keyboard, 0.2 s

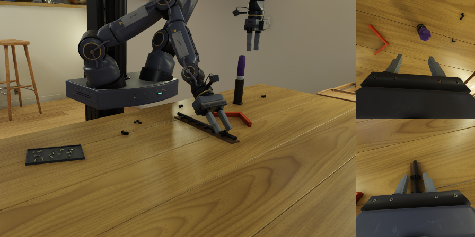R 166 365 1076, 46 67 -58, -79 1 -61, 38. L 327 137 1490, 2 100 -3, 56 1 83, 67. Base. Camera 397, 1 30 95, 100 -5 0

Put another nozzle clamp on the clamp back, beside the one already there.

R> a3 r14 e1 L> d7 f7 w11 k1 q8 l2 x27
